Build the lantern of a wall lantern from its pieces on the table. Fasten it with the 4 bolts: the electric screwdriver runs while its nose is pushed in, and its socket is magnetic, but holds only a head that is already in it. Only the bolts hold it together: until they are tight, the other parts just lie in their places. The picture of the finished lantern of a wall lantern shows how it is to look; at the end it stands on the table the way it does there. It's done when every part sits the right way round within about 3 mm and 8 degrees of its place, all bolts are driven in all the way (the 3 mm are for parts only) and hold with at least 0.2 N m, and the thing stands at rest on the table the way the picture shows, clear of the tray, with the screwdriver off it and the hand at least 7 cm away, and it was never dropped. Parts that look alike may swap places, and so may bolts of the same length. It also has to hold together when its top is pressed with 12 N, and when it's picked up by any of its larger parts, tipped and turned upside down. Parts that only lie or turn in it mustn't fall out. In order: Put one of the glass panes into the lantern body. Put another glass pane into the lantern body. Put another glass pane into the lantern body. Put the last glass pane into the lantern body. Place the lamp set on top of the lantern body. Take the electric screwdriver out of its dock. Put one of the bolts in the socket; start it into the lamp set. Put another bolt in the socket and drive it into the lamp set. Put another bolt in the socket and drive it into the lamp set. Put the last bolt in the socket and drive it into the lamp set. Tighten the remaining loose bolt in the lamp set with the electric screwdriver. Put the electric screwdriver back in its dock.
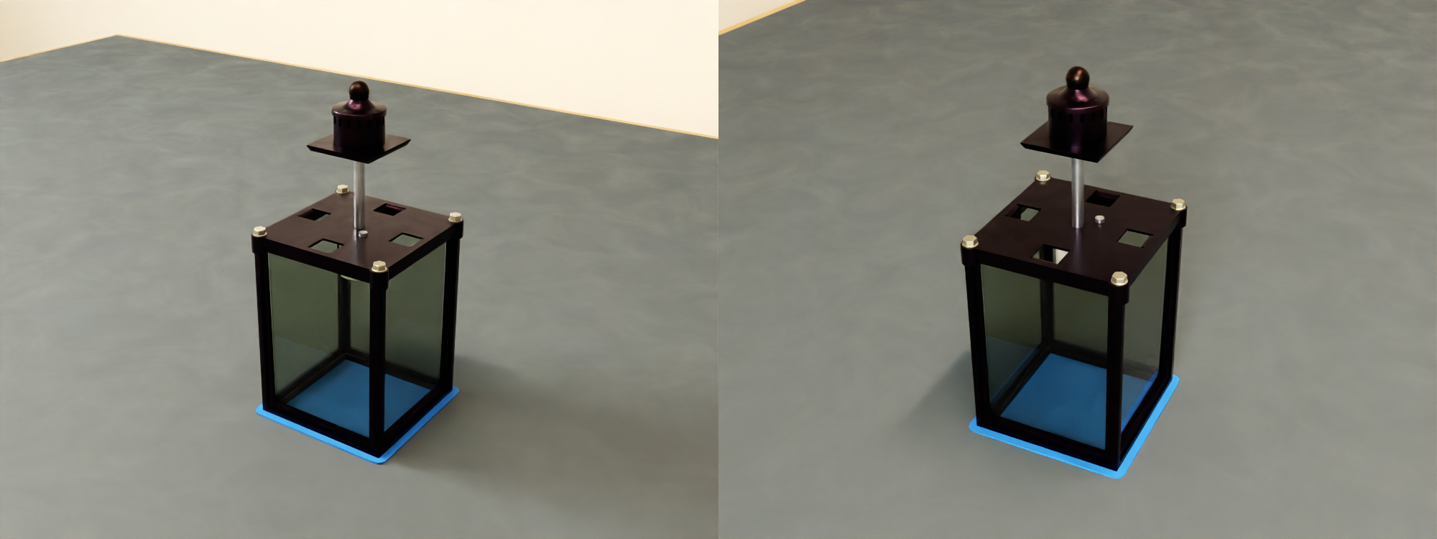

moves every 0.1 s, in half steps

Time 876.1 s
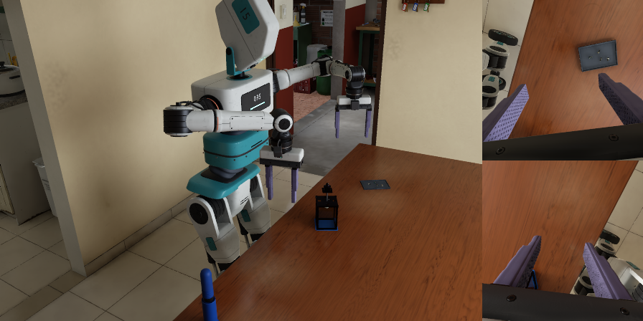C525 R525683565499600501406499534066e452607552 L610682691500600501600500493110e592622764

hold
L500502500
hold
hold
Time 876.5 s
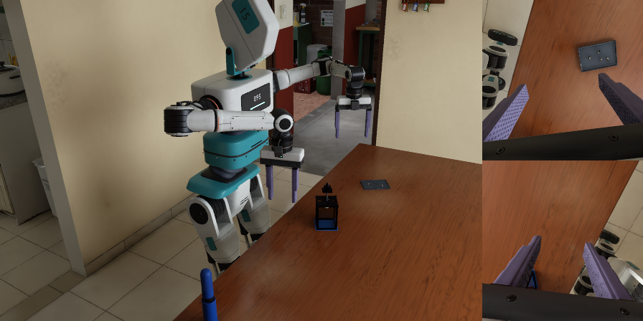C525 R525683565499600501406499534066e452607552 L610682691500600501600500493110e592622764

hold
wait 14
R499500498500498500510
R488500486500494500500
R478500472500486500500
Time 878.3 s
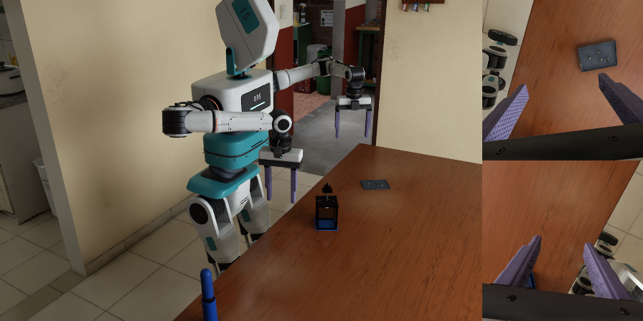C525 R523683563499600501405499530066e450608552 L610682691500600501600500493110e592622764

R466500458500478500500
R459500448500474500500
R452498438500468500500
R446498430500464500500
